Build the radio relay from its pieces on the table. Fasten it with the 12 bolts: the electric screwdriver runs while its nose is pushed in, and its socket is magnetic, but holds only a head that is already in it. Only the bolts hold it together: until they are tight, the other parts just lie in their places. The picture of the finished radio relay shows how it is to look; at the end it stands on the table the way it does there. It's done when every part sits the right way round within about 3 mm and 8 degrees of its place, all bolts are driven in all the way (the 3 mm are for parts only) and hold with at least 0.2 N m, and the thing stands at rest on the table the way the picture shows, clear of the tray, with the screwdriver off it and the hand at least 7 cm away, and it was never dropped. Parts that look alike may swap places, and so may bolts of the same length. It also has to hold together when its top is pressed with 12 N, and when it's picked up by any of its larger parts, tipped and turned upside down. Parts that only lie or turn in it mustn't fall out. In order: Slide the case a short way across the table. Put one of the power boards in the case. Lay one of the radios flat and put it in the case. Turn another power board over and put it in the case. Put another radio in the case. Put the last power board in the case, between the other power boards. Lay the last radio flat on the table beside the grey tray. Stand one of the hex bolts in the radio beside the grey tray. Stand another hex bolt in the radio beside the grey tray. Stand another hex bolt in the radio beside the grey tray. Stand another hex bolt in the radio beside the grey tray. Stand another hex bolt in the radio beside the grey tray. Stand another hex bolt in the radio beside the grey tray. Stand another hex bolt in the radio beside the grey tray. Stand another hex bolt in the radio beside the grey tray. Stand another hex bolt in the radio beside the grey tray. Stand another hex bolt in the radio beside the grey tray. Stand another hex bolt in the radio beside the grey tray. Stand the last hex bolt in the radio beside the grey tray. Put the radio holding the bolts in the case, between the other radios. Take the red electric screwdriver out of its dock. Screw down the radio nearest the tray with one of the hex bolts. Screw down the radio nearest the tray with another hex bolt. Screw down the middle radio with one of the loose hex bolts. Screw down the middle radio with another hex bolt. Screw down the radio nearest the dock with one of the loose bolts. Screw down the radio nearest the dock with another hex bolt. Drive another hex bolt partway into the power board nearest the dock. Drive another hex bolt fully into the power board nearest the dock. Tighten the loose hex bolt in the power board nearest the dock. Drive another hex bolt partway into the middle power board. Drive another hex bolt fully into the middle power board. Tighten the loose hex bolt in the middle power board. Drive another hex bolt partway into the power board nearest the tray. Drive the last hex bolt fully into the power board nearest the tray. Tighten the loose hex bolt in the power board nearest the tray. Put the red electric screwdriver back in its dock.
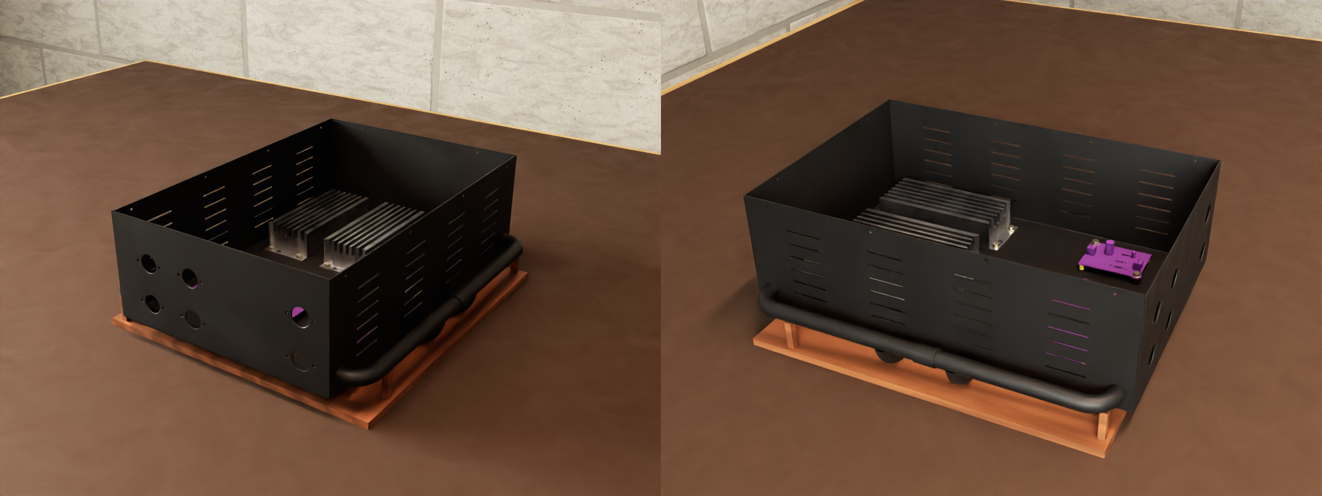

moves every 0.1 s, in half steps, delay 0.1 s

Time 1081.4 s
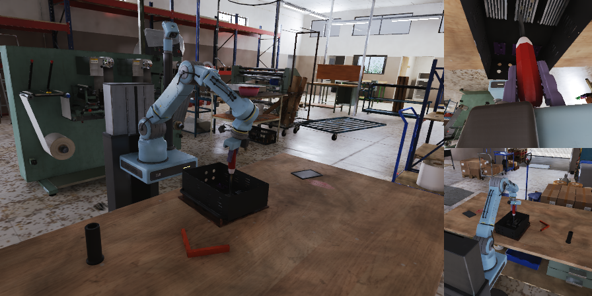C517 R514593522482598511449500414027e467511567

hold
R500506500
hold
hold
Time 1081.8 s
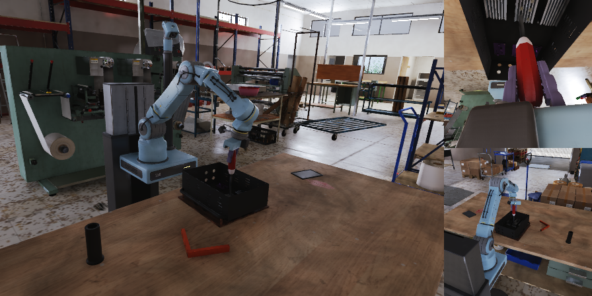C517 R514593522482598510449500414027e467511567

hold
hold
hold
hold
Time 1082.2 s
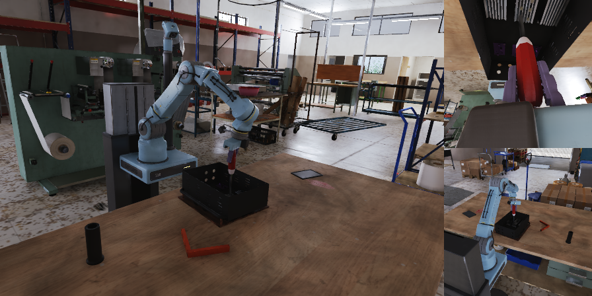C517 R514593522482598510449500414027e467511567

hold
hold
hold
hold
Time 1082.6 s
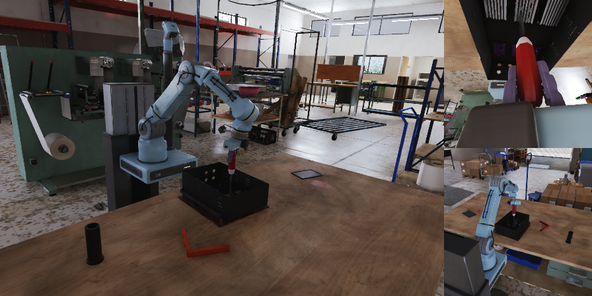C517 R514593522482598510449500414027e467511567

hold
hold
hold
R500504500
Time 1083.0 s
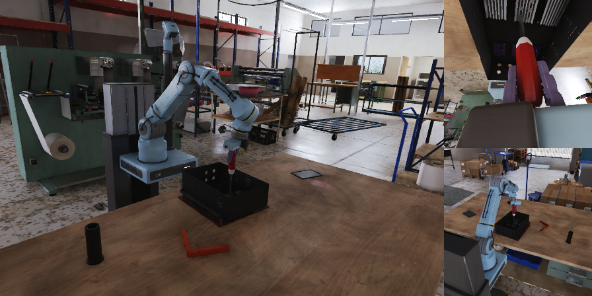C517 R514593522482598510449500414027e467511567

R502494500
R502482500
R500476500
R502472502
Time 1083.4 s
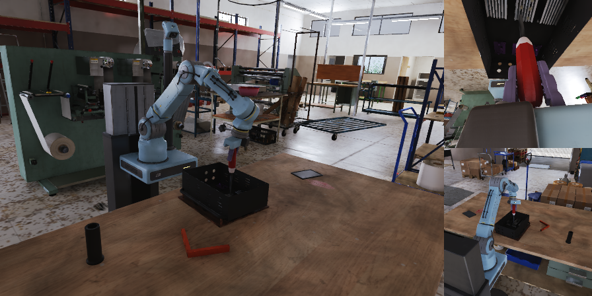C517 R514591522482598511449500414027e467511567

R505484507
R512494513
R523500527
R533500541
